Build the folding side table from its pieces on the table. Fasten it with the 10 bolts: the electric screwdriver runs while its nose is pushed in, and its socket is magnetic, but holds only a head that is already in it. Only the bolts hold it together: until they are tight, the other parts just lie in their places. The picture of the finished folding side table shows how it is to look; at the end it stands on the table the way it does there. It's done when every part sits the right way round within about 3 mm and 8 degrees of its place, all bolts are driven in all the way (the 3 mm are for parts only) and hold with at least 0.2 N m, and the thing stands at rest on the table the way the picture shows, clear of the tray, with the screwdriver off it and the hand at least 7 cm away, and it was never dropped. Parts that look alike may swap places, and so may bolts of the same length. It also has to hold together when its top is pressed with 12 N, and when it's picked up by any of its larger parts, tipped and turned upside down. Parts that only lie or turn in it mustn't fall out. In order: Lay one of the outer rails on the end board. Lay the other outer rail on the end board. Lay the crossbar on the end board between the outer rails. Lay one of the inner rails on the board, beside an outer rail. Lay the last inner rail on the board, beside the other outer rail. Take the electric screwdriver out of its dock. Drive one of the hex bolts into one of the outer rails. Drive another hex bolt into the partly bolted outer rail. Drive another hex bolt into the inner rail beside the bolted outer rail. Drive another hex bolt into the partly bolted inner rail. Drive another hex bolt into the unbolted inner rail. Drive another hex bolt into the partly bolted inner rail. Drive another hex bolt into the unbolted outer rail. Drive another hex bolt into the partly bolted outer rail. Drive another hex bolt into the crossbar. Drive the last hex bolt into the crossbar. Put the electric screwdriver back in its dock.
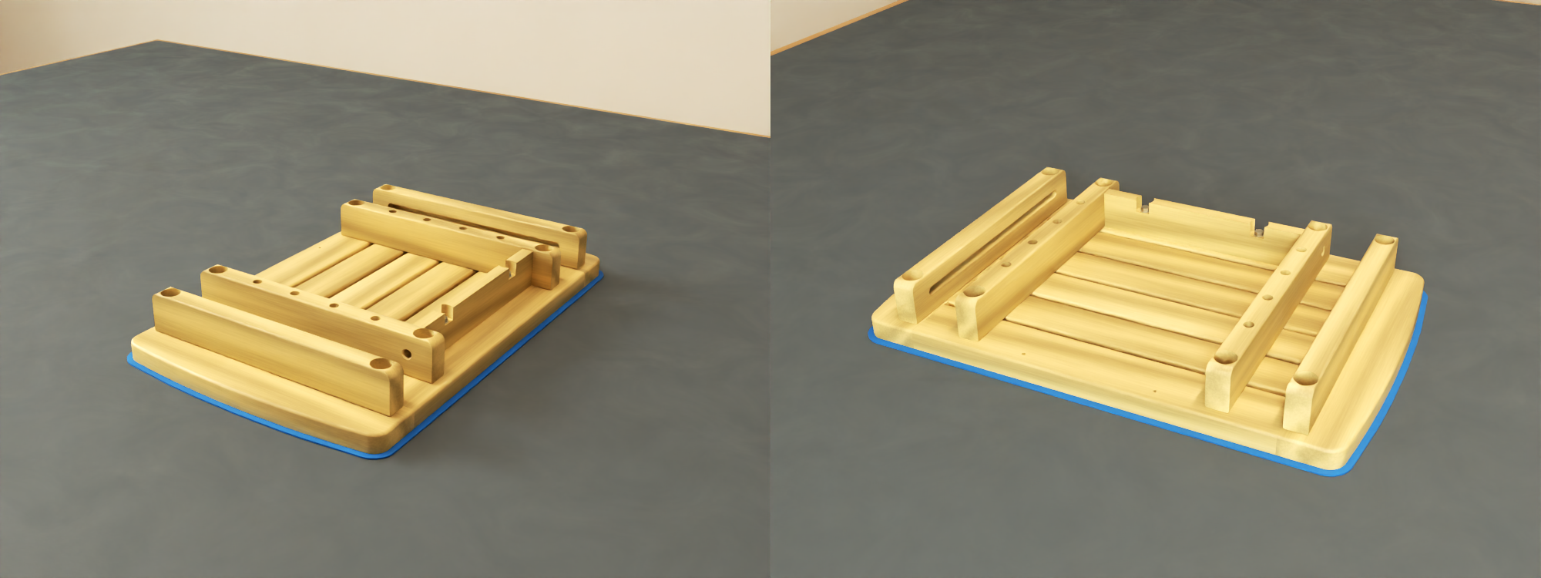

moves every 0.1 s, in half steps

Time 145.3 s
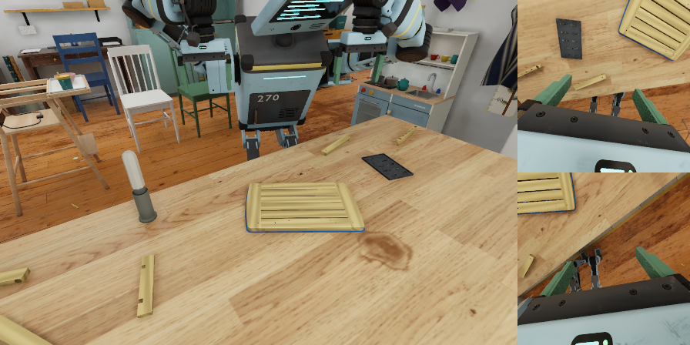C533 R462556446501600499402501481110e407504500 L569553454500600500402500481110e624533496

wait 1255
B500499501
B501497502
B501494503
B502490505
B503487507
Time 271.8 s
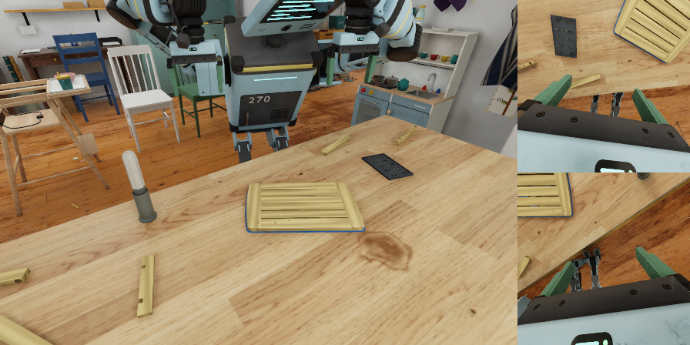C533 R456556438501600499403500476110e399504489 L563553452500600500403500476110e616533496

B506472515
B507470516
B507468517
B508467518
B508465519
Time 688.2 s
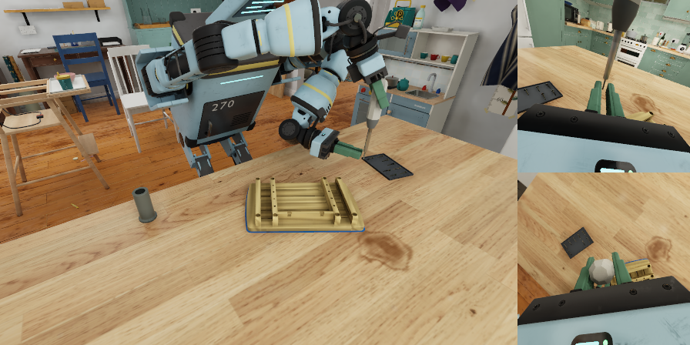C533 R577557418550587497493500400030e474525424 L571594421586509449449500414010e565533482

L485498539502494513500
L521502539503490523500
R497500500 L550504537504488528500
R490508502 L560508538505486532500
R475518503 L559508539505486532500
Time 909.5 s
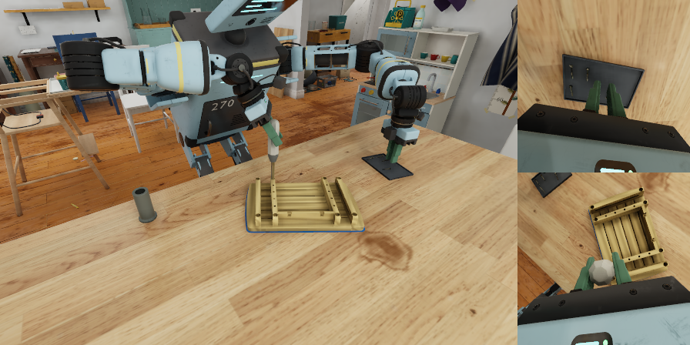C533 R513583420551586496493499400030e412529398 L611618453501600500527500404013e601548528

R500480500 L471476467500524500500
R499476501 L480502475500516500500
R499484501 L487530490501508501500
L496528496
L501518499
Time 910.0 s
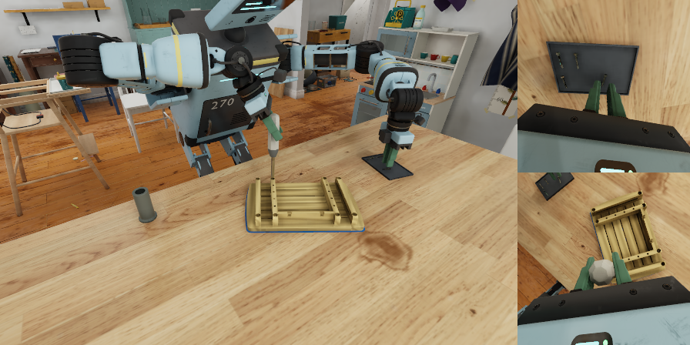C533 R513580420551586496493500400030e412527399 L606619447500600500514500401013e600548522

hold
L499502501
hold
hold
hold
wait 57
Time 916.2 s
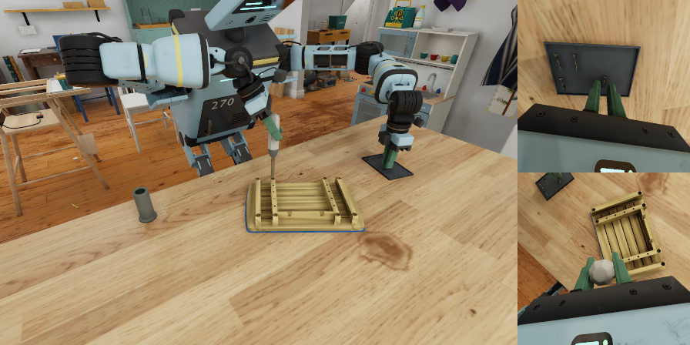C533 R513580420551586496493500400030e412527399 L606621447500600500514500401013e600549522

L500502500500504500500
L501504501500508500500
L501508501500506500500
L501510501
L500512500
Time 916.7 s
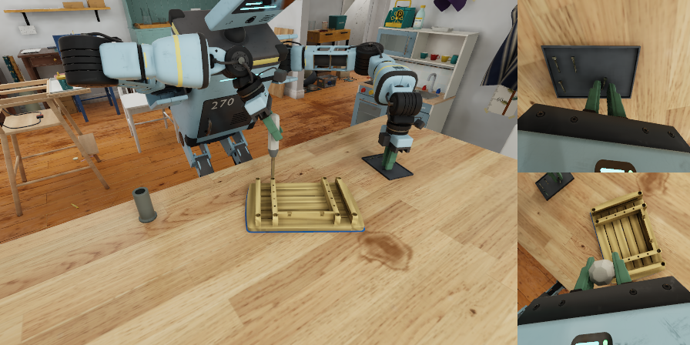C533 R513580420551586496493500400030e412527399 L606622448500600500510500401013e600550522

L500512500
L500510500
L500508500
hold
L500502500
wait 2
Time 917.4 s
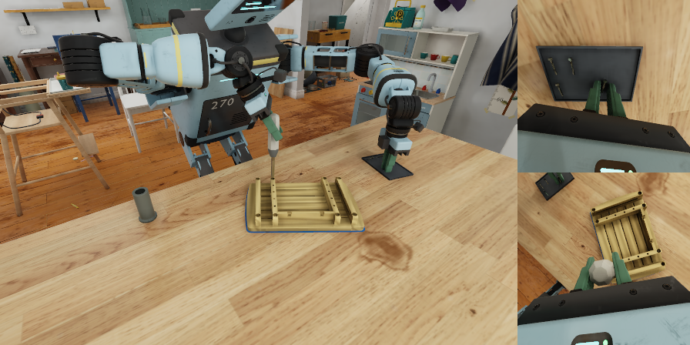C533 R513580420551586496493500400030e412527399 L606624447500600500510500401013e600551522

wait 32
R503496500 L500502500500500500487
R511492500
R525484499
R542474499
R558466500 L501498501
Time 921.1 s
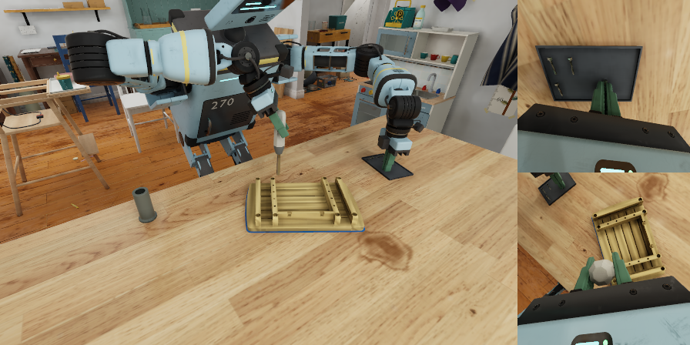C533 R519576420551586497493500400030e417526399 L606624447500600500510500401002e600551522

R572460500 L501488501
R582456498 L501474501499502499500
R585454498e577480523 L501456501497504492500
R585454498 L503448500497504486500e500464511
R583450499e577484529 L504454498495508476500
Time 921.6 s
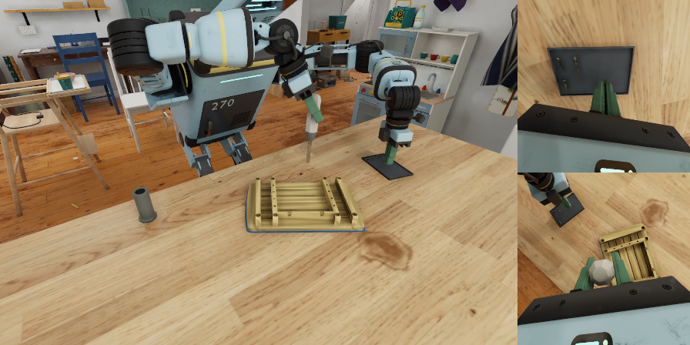C533 R541565420550587497493500400030e438520404 L607616448506600499508498400002e600546524

R585448498 L507464496494512469500e500468511
R583458496 L507478501493512466500
R585450495 L507470496491512466500
R582460498 L504480498492510468500
R582460498 L503476494492510468500
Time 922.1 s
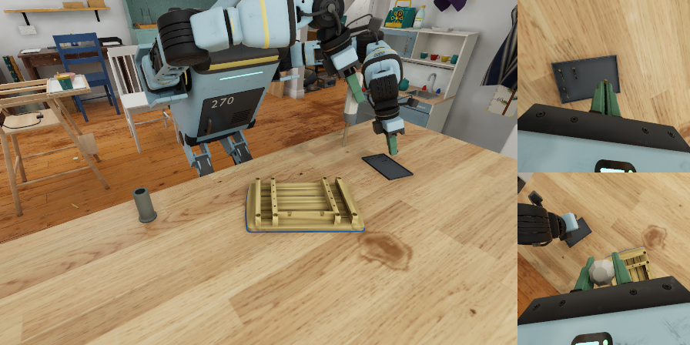C533 R564552419550586497493500400030e461519415 L608608447535593489495490401002e600539527

R574474498 L498474493493512466500
R559490496 L494476489493512466500
R534510496 L490478485493512466500e490482485
R511522497e507516504 L485480483493512466500
R500520497 L478480479493512466500
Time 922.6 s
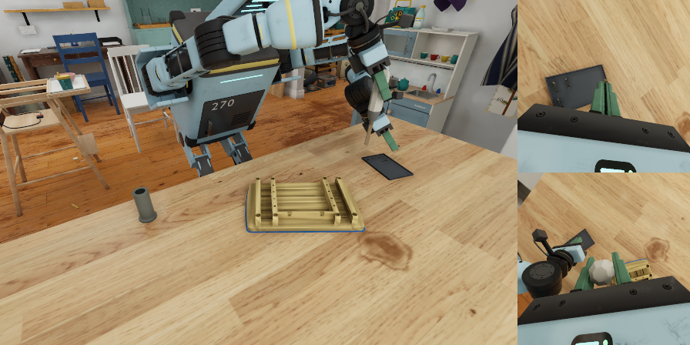C533 R577553419550586497493500400030e475523426 L607602444561576478480488403002e598535524

R497508500 L472478474491510466500
R497510500500500500500 L464488474492512468500
L461486468492512468500
R500498500 L455488466493512466500
L451490462492512465500
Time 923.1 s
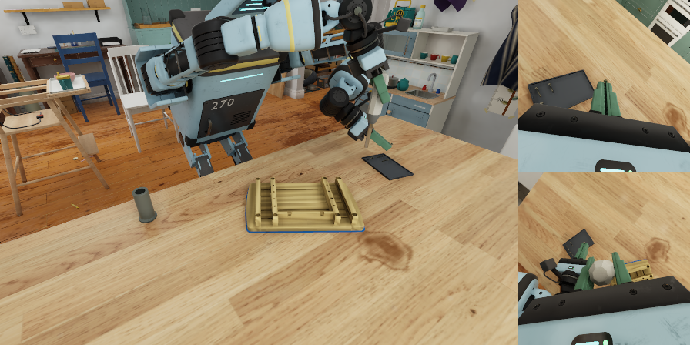C533 R577554419551586496493500400030e474523425 L597597435578551465466489407002e592534511

L447490458491512466500
L445490456492512468500
L441492458493510466500
L441492461493510466500
L445492465492510470500
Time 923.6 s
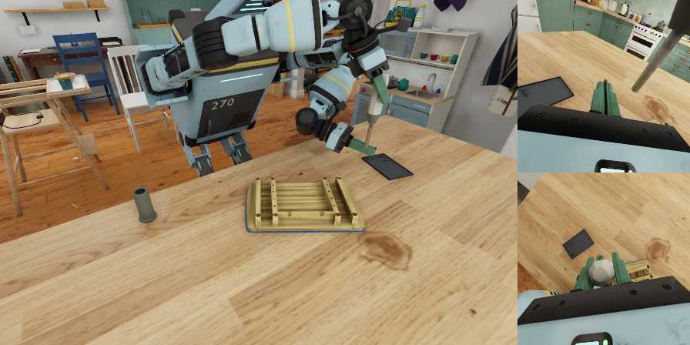C533 R577554419551586496493500400030e474523425 L581595424586521453453496412002e579537492

L455494471494510478500
L468496478497508483500e464500468
L481498488497504489500
L491500495
L499502499
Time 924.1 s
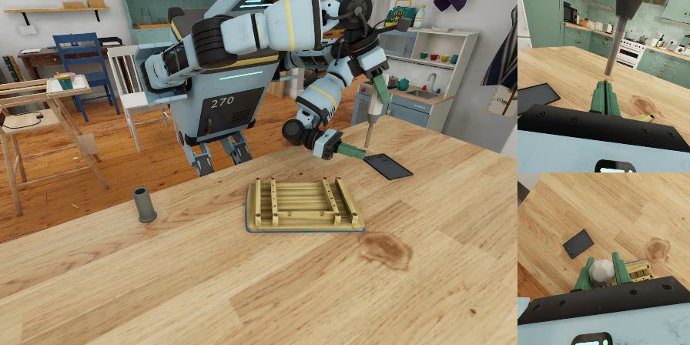C533 R577554419551586496493500400030e474522424 L573594419585507448448500415002e571539484

hold
hold
hold
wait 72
R500500500
R499502501
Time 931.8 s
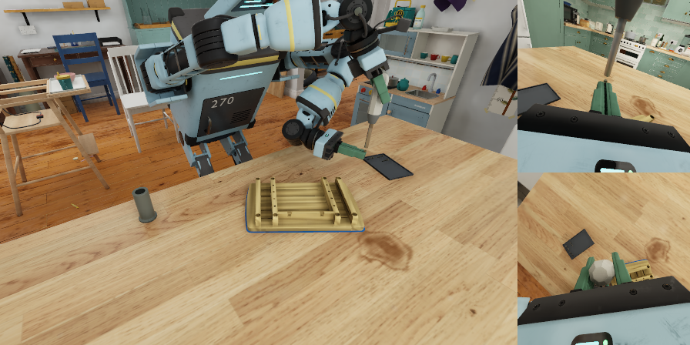C533 R577554419551586496493500400030e474522424 L574594418585508448448499415002e571539485

R497504500
R497506500
R500506500
R500504500
R500502500
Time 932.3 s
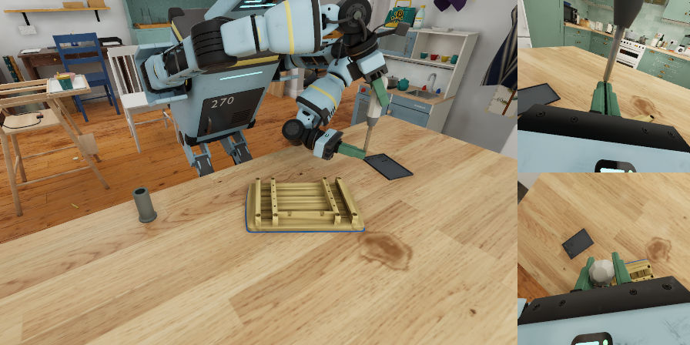C533 R577556419551586496493500400030e474523424 L574594418585508448448499415002e571539485

hold
hold
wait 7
R500504500
R500510500
R500514503
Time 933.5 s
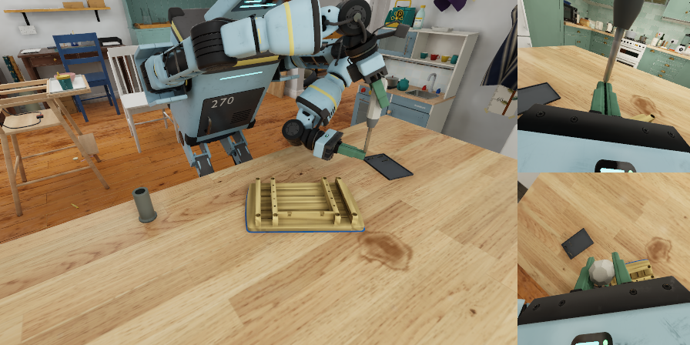C533 R577557419551586496493500400030e474524423 L574594419585508448448500415002e571539485

R500516503
R501514501
R500510500
R500502500 L500494500500500497500
R500492500
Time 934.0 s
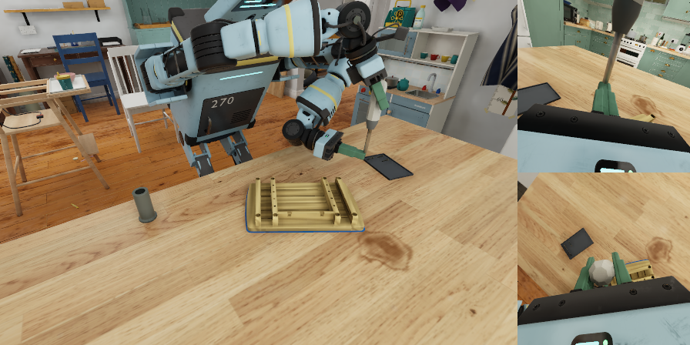C533 R577558419551586496493500400030e473524423 L574594418585508448448500415000e571539485

R500492503
hold
hold
hold
R500498500
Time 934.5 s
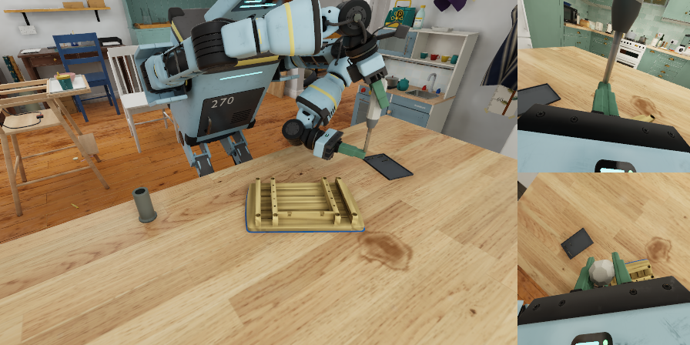C533 R577557419551586496493500400030e474524423 L574594418585508448448500415000e571538485

hold
hold
hold
hold
hold
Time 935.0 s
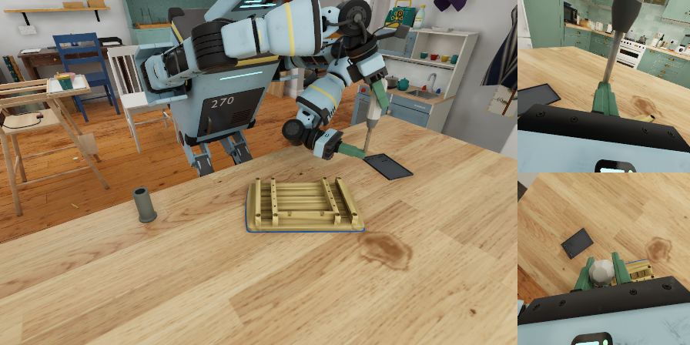C533 R577557419551586496493500400030e474524423 L574594418585507448448500415000e571538485

hold
hold
hold
hold
hold
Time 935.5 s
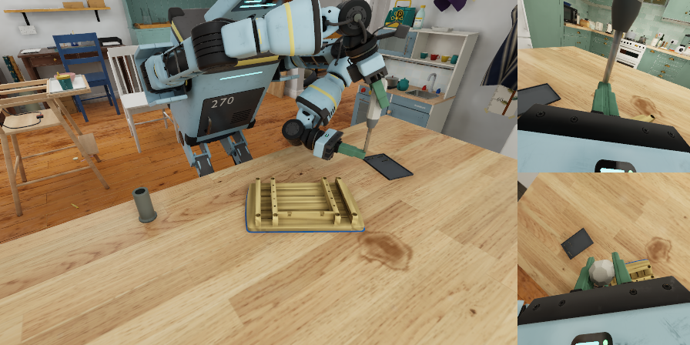C533 R577557419551586496493500400030e474524424 L574594418585508448448500415000e571539484

hold
hold
hold
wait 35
L500500500500500500515
L500500500500500500508
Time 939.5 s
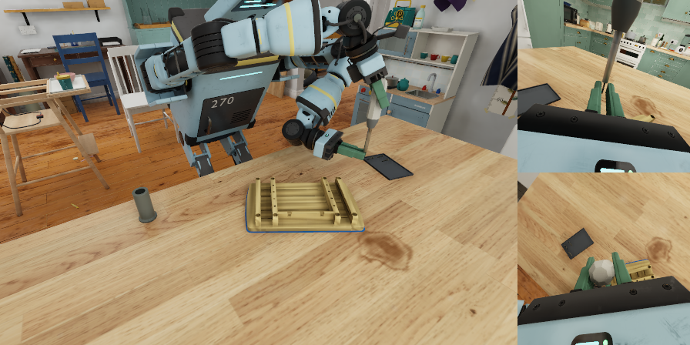C533 R577557419551586496493500400030e474524423 L574594418585508448448500415016e571539484

hold
hold
L496500502
L487498507e491494495
L479498516e486486492
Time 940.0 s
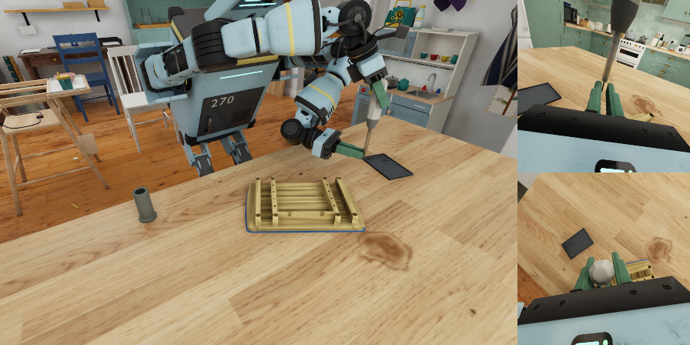C533 R577557419551586496493500400030e474524423 L572593420585507448448500415010e570538484

L472500526500498506500e483480492
Re501506501 L478506535502494513500e487476496
L505510535502488521500e507476513
R496496502 L528514532502486530500
R489492500 L536512529502484532500
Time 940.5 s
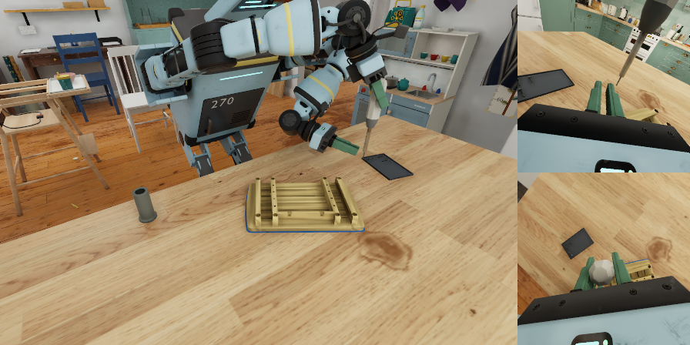C533 R577557419551586496493500400030e473524423 L572596428586524456457492410010e571533486

R475500501 L536516529504484534500
R456506500 L533518529504486534500
R439508500e439486456 L533518529504486531504
R425510501 L536518529504484531500
R415512502 L536516529504484534500
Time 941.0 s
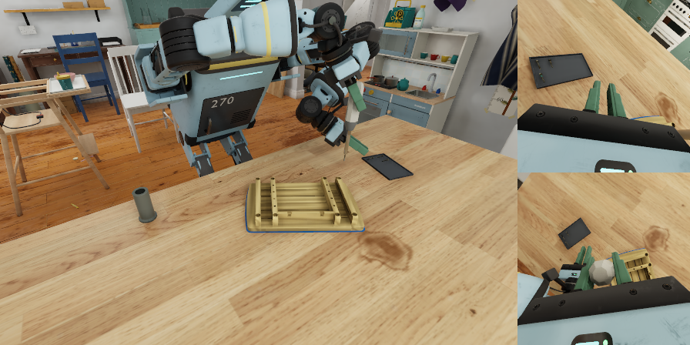C533 R561559419551586496493500400030e459521413 L582601436580552470474484405014e584532499

R411514504e417490460 L535514527504486534500
R410512502 L533512529504486531497
R408512501 L533512532504484531500
R408512501e414498474 L535512530502484532500
R410512502 L533514529502486532500
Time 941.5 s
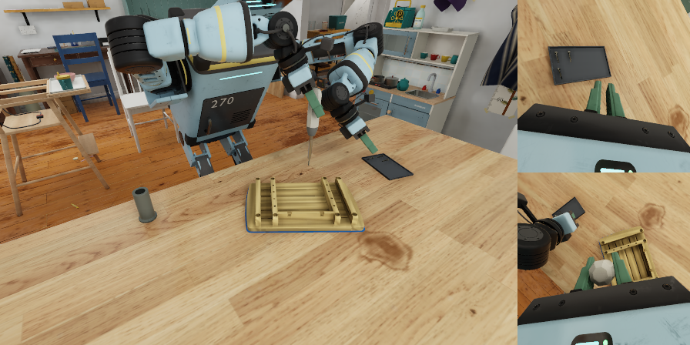C533 R536563419552586496493500400030e436520403 L592604444563575482494482402011e594534514

R411514504 L532514530504486534500
R412514502e418506488 L533514529505484532500
R411514501 L532512527504484531500
R409512500 L529512528502486532505
R412514499 L528512526502486532500
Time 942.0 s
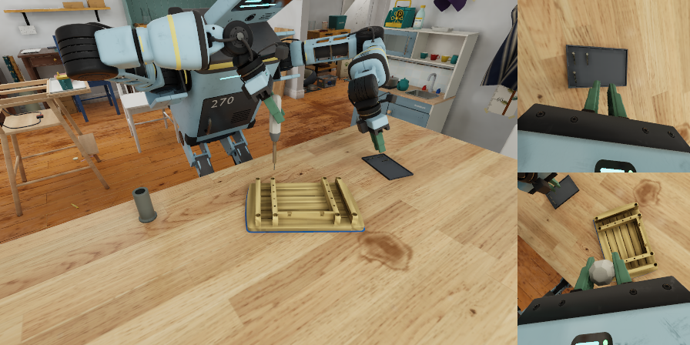C533 R512567420551586496493500400030e412523400 L600608452538592492513486402016e600537527

R425520501e425516503 L529512528505484532497
R445526500 L529512528505484532500
R473526499 L530512526502486532500
R492526500 L530514526502486532500
R499518499 L529522525504486528500
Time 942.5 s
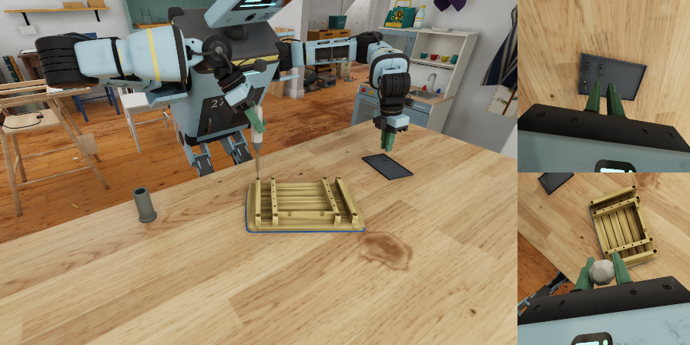C533 R502574420551586496493500400030e400528400 L608612460509600499530496405012e602542536

R500510497 L522530521503488523500
L513534512502494513500e501514501
L504534504500498506500
L501526501
R499500501 L500516500
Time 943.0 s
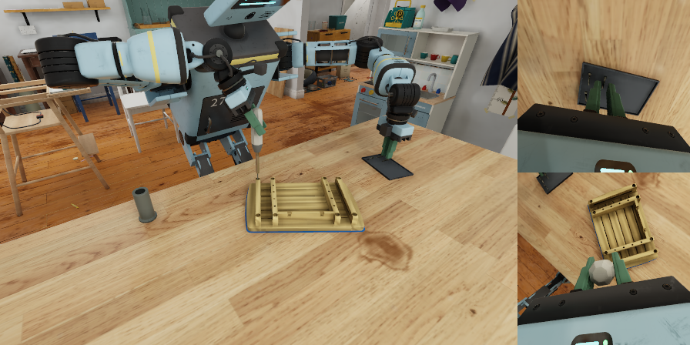C533 R502575420551586496493500400030e400528400 L611620462500600500534500406012e603546536

L500504500
hold
hold
L500500500
hold
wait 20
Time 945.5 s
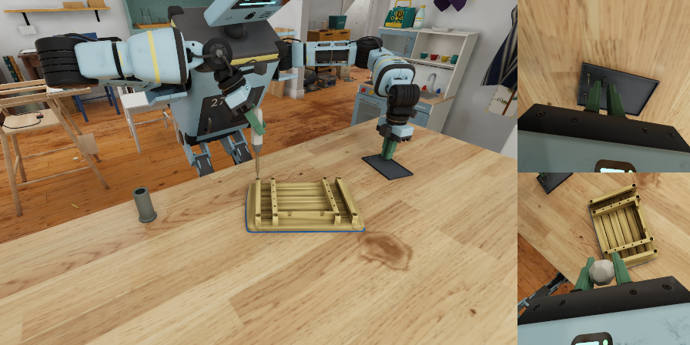C533 R502575420551586496493500400030e400528400 L611620462500600500534500406012e603546536

hold
hold
hold
hold
hold
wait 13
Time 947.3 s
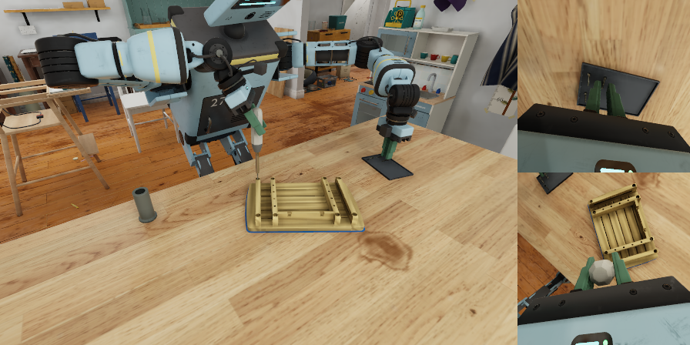C533 R502575420551586496493500400030e400528400 L611620462500600500534500406012e603546536

hold
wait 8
R501500501
R501502501
R501504501
R501504501
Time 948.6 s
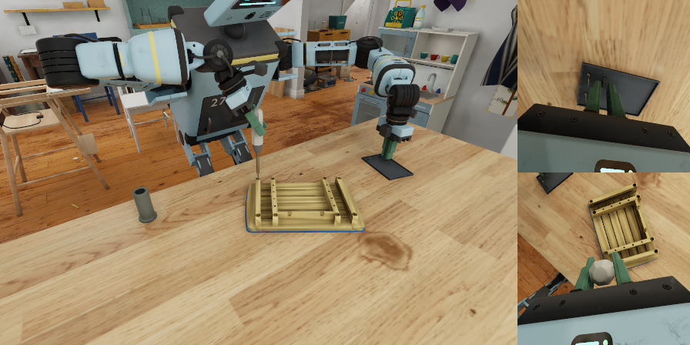C533 R502576420551586496493500400030e400528400 L611620462500600500534500406012e603546536

R500504500
R500504500
R500504500
R500506500
R497506500
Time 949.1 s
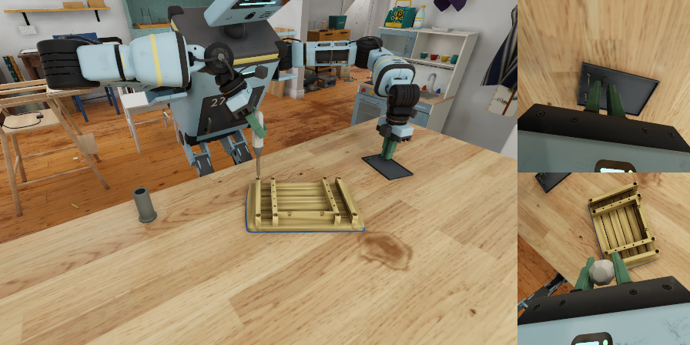C533 R502577420551586496493500400030e401529399 L611620462500600500534500406012e603546536

R497506500
R499508499
R500510500
hold
R500508500
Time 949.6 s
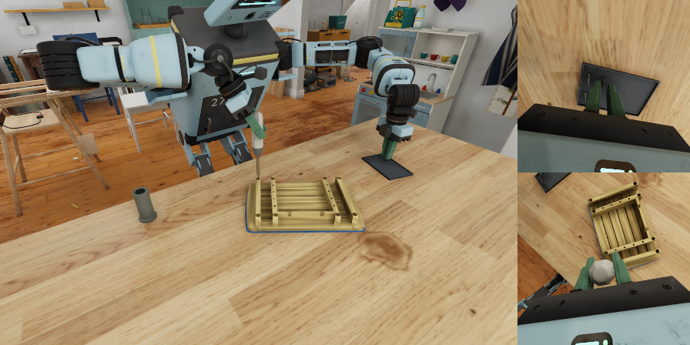C533 R502578420551586496493500400030e400529399 L611620462500600500534500406012e603546536

R501508499
R501502501
R501502501
R500502500
R500504500
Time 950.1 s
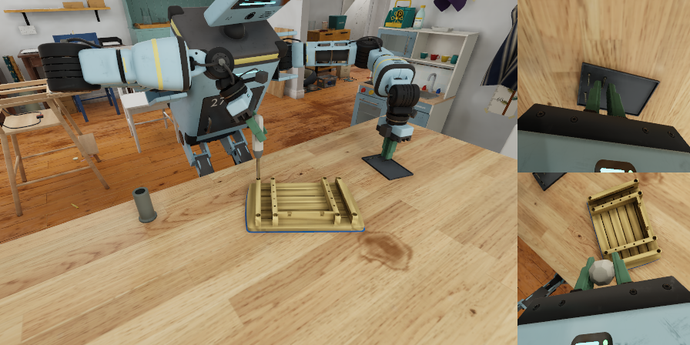C533 R502580420551586496493500400030e401530399 L611620462500600500534500406012e603546536

R500504500
R500504500
R500502500
hold
R500500503
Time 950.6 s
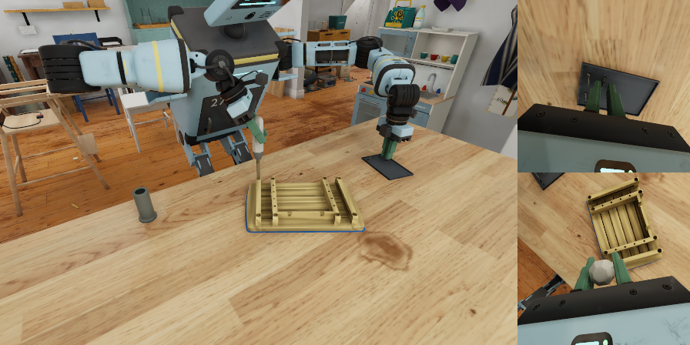C533 R502581420551586496493500400030e401531399 L611620462500600500534500406012e603546536

R497500503
hold
R499498499
hold
R501498499
